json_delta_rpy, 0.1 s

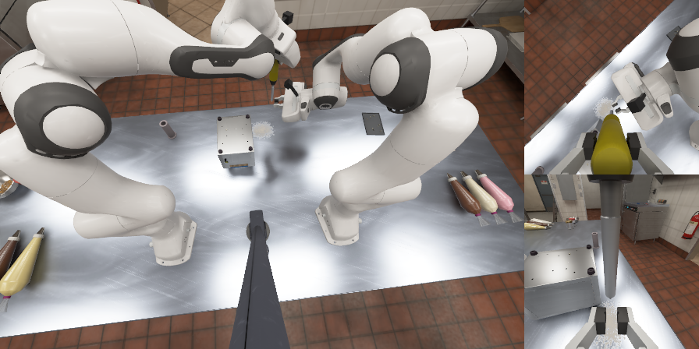R 523 -141 210, 24 93 -27, 97 -25 1, 12. L 529 -121 421, 32 -32 -89, -71 -71 0, 32. Camera -102 -6 889, 39 -4 -92, -11 -99 0

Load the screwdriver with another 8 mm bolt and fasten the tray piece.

{"right": {"position": {"x": 0.1, "y": -14.4, "z": -2.3}, "rotation": {"roll": -1.9, "pitch": -1.7, "yaw": 0.8}}, "left": {"position": {"x": -1.9, "y": 1.7, "z": 1.1}, "rotation": {"roll": 0.0, "pitch": 0.0, "yaw": -0.2}, "grip": 0.00}}
